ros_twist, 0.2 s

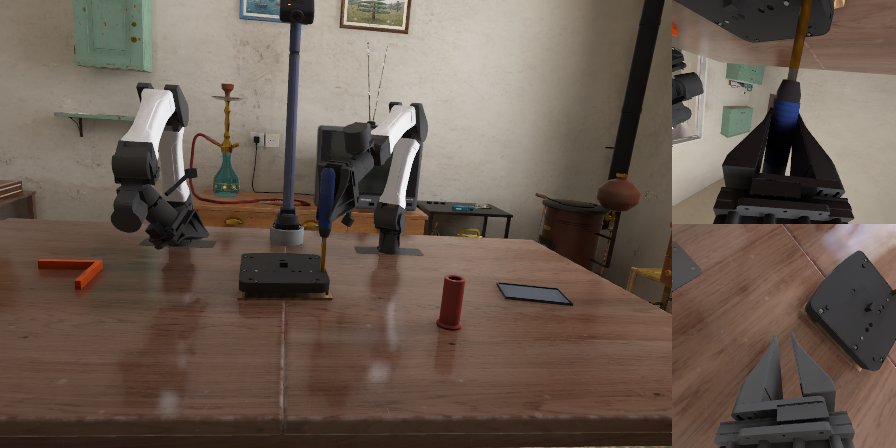R 269 -200 88, -32 58 -75, 52 77 38, 18. L 372 80 164, 75 -54 -38, 58 81 0, 30. Camera 1360 -9 386, -97 11 -23, 10 99 7

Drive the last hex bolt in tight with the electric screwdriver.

right_twist: {linear: {x: 0.000, y: 0.000, z: 0.000}, angular: {x: 0.00, y: 0.00, z: 0.00}}
right_gripper: {position: 0.018}
left_twist: {linear: {x: 0.000, y: 0.000, z: -0.014}, angular: {x: 0.00, y: 0.00, z: 0.00}}
left_gripper: {position: 0.020}
